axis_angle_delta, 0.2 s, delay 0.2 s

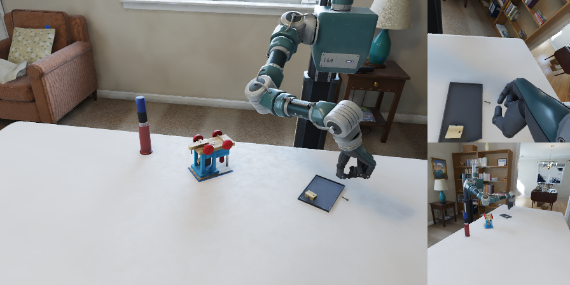R 566 8 77, 13 -12 -98, -48 86 -17, 0, tips 17 37 106, 19 57 108, 7 44 74, -10 40 66, -21 39 59. Base. Camera 1399 -257 662, -85 -12 -51, -15 99 1

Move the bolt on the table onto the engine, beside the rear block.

position: -0.3 1.8 -1.6; rotation: -0.02 0.49 0.87 14.0; thumb: 0.0 0.0 0.0; index: -0.1 0.1 0.0; middle: 0.0 0.0 0.0; ring: 0.0 0.0 0.0; little: 0.0 0.0 0.0
base: 0.0 0.0 0.0
